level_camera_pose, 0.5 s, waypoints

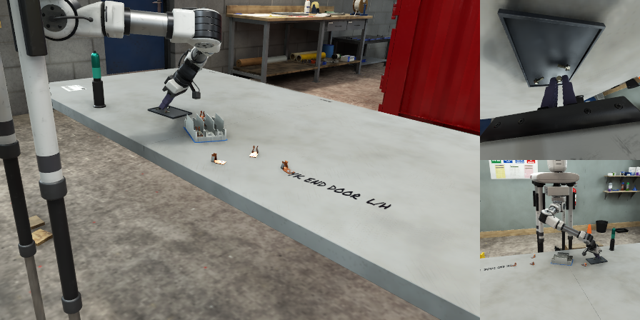R -270 423 1543, -55 81 20, -34 0 -94, 11. Base. Camera 1210, 2 38 92, 100 -4 0
R432606636445581520466500406011 B500500500

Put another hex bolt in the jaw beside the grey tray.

R440601632464593506485500401000
